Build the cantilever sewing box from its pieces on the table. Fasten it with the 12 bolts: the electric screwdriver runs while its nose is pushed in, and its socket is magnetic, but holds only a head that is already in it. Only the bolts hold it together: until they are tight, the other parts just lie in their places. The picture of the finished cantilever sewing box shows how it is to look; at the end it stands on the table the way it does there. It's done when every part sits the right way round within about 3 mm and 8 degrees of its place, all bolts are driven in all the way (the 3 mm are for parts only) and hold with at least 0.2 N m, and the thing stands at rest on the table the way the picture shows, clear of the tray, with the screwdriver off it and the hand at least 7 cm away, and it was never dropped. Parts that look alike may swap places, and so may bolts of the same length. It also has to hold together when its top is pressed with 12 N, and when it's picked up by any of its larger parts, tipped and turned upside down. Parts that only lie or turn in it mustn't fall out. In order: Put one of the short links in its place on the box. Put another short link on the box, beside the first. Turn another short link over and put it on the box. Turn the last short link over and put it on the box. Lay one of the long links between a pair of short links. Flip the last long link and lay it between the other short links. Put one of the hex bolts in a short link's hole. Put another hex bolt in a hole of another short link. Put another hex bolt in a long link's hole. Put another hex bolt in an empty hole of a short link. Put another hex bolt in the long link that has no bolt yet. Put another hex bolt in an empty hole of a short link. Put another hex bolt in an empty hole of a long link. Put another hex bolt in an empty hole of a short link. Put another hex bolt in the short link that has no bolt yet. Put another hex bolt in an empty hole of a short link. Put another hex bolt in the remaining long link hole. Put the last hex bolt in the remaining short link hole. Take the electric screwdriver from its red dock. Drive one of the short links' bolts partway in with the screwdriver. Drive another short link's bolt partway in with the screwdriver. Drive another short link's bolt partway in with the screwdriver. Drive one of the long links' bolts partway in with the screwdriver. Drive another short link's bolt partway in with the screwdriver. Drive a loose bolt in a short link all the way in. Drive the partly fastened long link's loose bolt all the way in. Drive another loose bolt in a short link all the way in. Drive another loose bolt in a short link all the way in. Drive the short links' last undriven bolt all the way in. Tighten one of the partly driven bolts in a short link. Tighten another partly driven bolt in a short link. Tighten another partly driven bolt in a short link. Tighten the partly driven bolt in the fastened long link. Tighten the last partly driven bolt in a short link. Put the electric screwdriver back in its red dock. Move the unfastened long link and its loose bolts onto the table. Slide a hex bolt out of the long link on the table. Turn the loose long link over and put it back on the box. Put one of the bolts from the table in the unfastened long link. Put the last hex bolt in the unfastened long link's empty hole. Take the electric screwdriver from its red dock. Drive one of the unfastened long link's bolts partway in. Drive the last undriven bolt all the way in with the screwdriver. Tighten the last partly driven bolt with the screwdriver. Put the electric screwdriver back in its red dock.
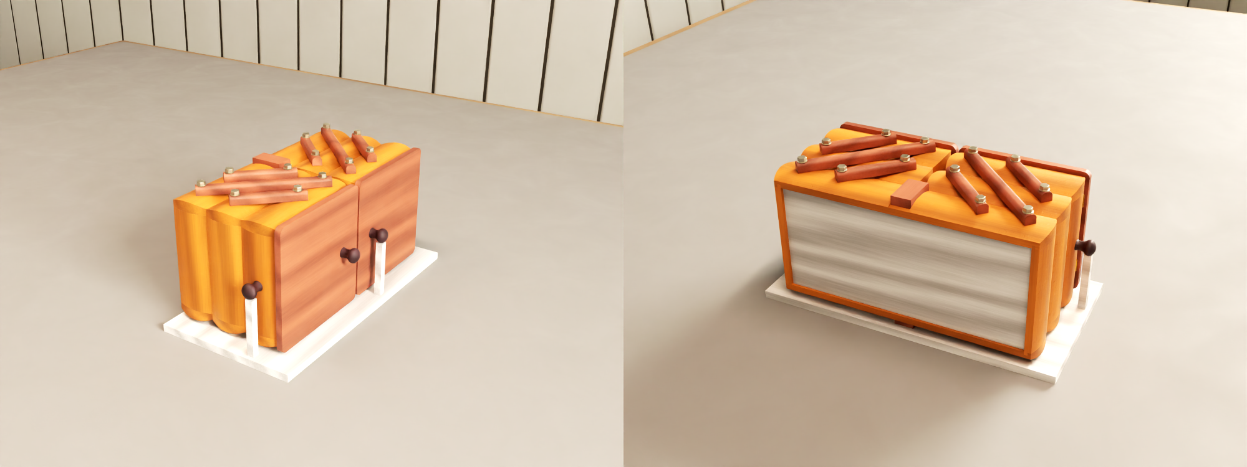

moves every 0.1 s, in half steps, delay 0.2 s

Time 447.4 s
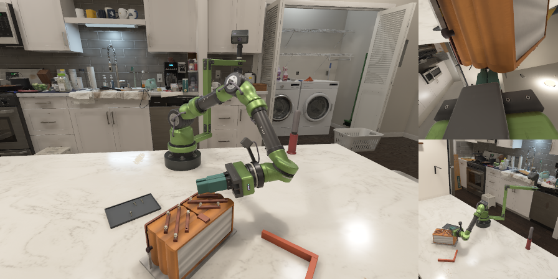C519 R491573363402515486514497401006e524516427

R502500498
R502500500
R502500502
R501500504
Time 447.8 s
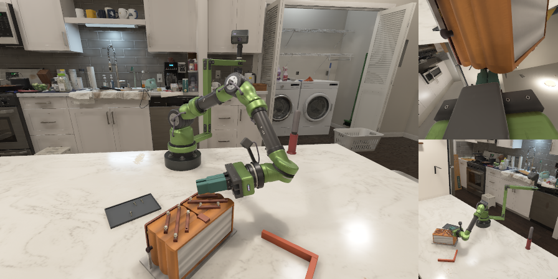C519 R491574363402515486514497401006e524517427

R497500505
R496500501
R497500496
R501500496
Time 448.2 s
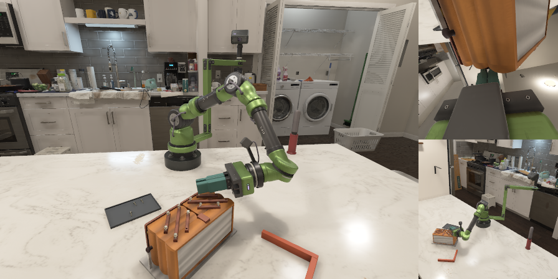C519 R491573364402515486514497401006e524516428

R503500495
R502502500
hold
hold
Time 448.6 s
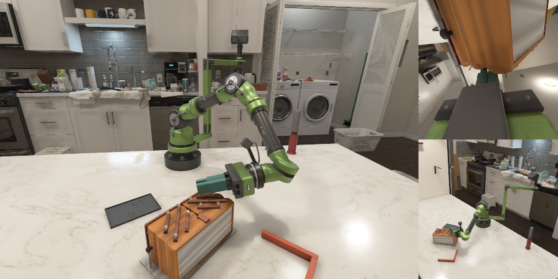C519 R491574363402515486514497401006e524517427

R500500502
hold
R500500500
hold
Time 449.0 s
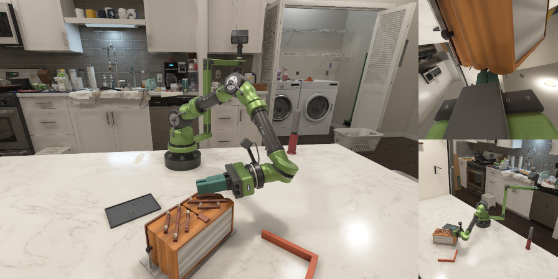C519 R491574363402515486514497401006e524517427

hold
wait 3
R500504500
R502506500
R502506500
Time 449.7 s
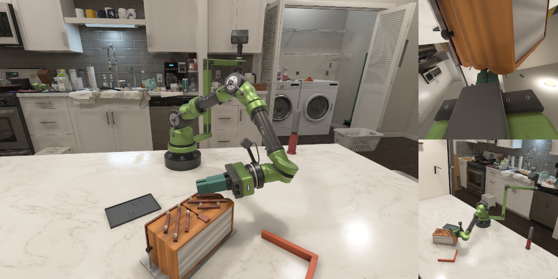C519 R491574363402515486514497401006e524517427

R500504500
hold
R498502500
hold
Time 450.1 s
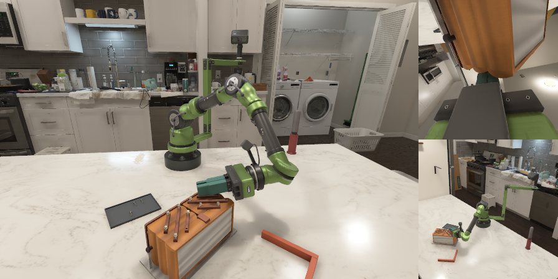C519 R491575363402515486514497401006e524518427

R500502500
R500502500
R500502498
hold
R502500500
R504502501
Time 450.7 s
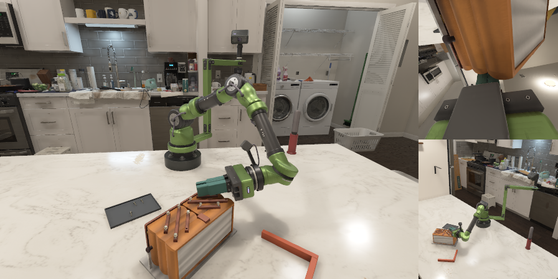C519 R491575363402515486514497401006e524518427

R502502502
R499502504
R498502502
hold
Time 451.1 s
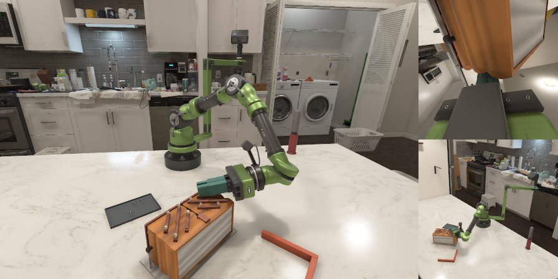C519 R492575363402515486514497401006e524518427

hold
R500502500
hold
hold
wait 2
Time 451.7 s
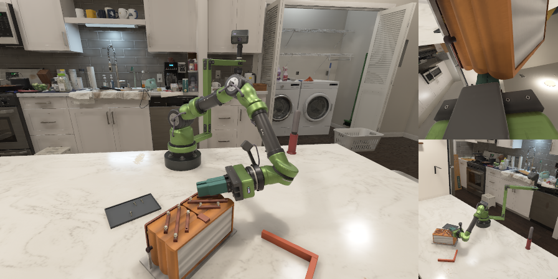C519 R492575363402515486514497401006e524518427

hold
hold
hold
hold
